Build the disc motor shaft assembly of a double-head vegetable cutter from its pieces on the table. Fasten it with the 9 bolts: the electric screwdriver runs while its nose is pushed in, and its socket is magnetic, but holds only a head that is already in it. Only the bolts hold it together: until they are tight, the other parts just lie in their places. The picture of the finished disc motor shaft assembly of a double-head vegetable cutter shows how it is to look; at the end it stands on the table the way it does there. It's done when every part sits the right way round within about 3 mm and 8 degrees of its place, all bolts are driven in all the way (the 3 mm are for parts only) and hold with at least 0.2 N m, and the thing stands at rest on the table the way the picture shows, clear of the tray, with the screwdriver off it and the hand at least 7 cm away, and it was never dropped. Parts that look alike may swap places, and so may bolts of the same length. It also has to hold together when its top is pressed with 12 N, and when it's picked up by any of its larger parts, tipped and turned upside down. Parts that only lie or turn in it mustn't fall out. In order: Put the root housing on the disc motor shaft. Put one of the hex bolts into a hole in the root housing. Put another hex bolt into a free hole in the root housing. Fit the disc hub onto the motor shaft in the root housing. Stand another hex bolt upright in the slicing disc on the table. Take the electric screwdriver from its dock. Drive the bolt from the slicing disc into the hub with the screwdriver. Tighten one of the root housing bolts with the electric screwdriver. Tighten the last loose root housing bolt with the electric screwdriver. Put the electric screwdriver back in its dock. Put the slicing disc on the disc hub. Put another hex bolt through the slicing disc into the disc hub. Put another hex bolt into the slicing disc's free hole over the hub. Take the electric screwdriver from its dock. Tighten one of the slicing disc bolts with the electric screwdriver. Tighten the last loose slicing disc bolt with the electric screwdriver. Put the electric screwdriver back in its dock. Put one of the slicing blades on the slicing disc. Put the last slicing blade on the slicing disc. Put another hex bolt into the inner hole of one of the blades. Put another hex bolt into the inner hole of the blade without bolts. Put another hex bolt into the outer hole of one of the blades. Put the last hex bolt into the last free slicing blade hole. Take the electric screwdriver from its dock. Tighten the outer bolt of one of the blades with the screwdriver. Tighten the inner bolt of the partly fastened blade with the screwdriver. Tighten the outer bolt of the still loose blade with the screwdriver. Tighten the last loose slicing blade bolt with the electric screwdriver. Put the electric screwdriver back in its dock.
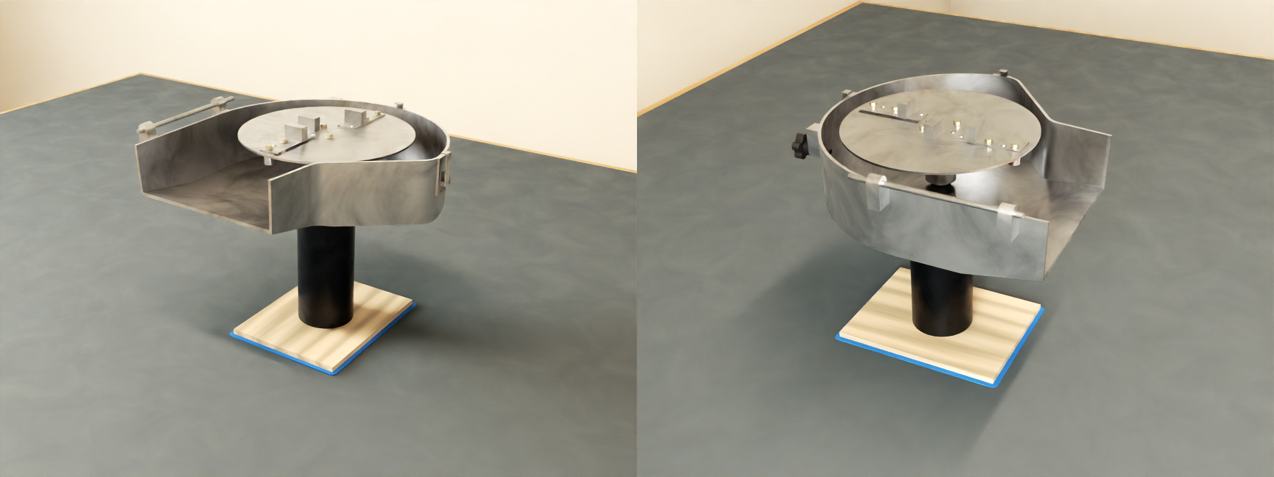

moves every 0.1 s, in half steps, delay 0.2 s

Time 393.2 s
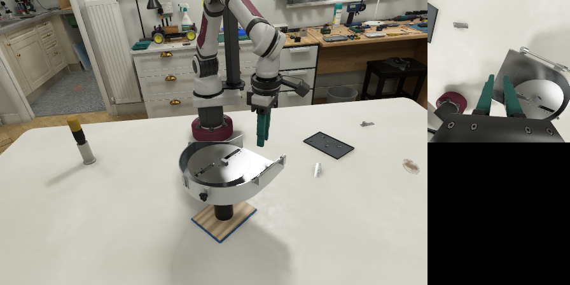C534 R526607402494600506455503411020

R576548562504462500500
R576550562504462500500
R573552560502462500500
R572552562502462498500
